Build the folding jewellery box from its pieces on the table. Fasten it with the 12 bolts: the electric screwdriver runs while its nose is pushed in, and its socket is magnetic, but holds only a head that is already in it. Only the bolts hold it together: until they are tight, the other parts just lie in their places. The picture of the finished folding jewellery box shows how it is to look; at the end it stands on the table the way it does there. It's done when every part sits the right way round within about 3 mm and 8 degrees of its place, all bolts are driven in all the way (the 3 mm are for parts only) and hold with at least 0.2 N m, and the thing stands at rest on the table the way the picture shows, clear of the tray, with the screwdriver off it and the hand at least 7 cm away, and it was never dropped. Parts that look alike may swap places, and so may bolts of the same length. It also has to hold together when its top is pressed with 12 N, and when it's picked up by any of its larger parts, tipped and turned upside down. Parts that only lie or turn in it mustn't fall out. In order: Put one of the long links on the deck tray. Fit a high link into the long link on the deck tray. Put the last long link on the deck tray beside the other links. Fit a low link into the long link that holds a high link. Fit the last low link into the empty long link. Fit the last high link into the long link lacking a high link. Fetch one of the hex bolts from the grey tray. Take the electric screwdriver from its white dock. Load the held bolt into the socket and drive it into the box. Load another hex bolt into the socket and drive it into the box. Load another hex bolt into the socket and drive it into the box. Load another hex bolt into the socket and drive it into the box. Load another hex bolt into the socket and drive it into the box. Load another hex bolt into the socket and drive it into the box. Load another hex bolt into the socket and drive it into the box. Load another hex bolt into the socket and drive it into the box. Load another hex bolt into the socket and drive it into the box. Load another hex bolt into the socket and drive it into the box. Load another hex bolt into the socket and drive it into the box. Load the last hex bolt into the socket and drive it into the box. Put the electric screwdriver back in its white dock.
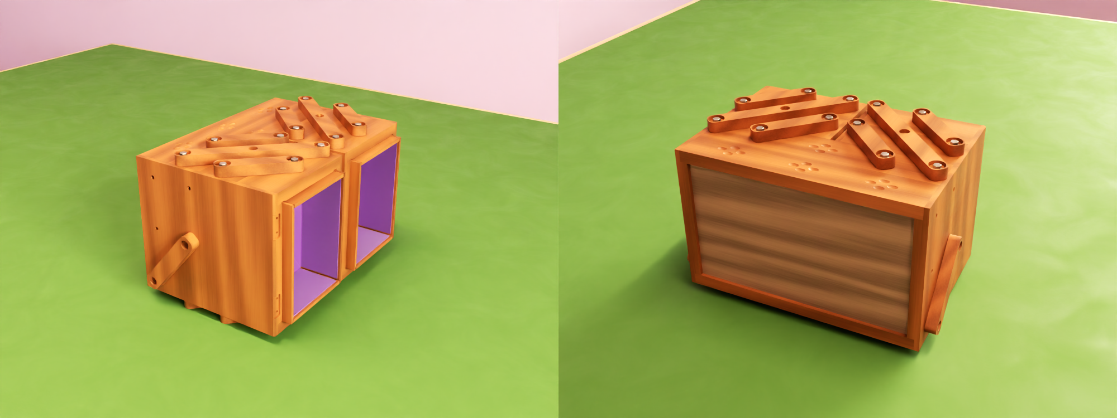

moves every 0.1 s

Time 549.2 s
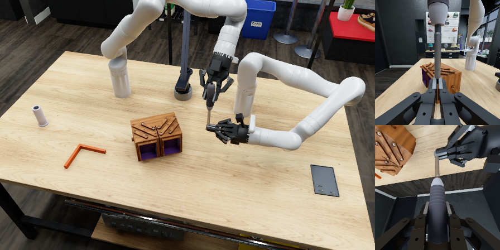C545 R523675458472575441590499457028e468617524 L524716460402498521522499598003e663686481

R500498500
R499498500
hold
R500500500
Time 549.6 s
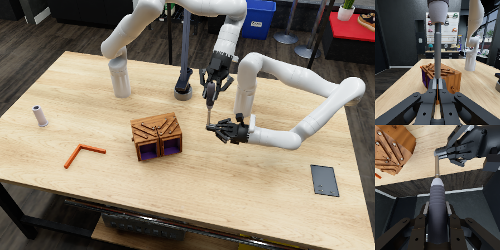C545 R523674459472576441590499456028e468617525 L524715460402497521521500598002e663686481

hold
hold
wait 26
L500500500500500500503
hold
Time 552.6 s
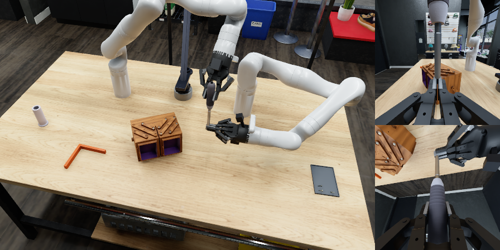C545 R522674458472576441590499456028e468617525 L524715460402497521521499598008e663686481

hold
R500499500
R499498500 L501500500
R496494501 L507500498
